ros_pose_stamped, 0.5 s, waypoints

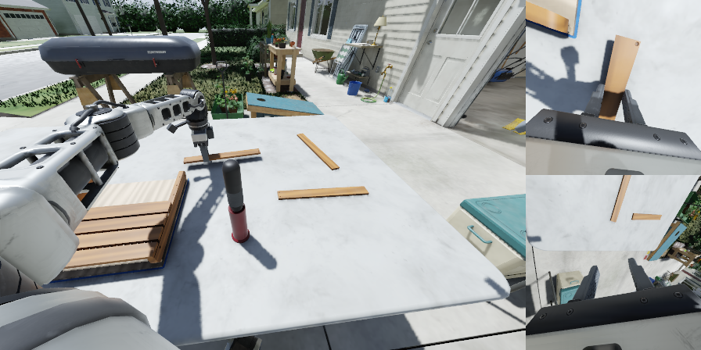R 489 -246 302, 56 26 -79, 34 79 50, 52. L 556 472 38, 0 0 -100, 79 61 0, 32. Base. Head 24 40. Camera 118 35 427, 70 31 -64, 41 -91 0
right_pose: {position: {x: 0.4890, y: -0.2456, z: 0.3020}, orientation: {x: 0.244, y: 0.914, z: 0.210, w: 0.248}}
right_gripper: {position: 0.0522}
left_pose: {position: {x: 0.5560, y: 0.4715, z: 0.0384}, orientation: {x: -0.442, y: -0.897, z: -0.002, w: 0.001}}
left_gripper: {position: 0.0322}
base: {forward: 0.0000, left: 0.0000, turn_left: 0.000}
head: {pan: 0.419, tilt: 0.699}

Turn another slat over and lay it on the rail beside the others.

right_pose: {position: {x: 0.4888, y: -0.2458, z: 0.3016}, orientation: {x: 0.245, y: 0.914, z: 0.210, w: 0.248}}
left_pose: {position: {x: 0.5561, y: 0.4712, z: 0.1092}, orientation: {x: -0.442, y: -0.897, z: -0.001, w: 0.000}}
left_gripper: {position: 0.0000}
base: {forward: -0.0001, left: 0.0000, turn_left: 0.000}
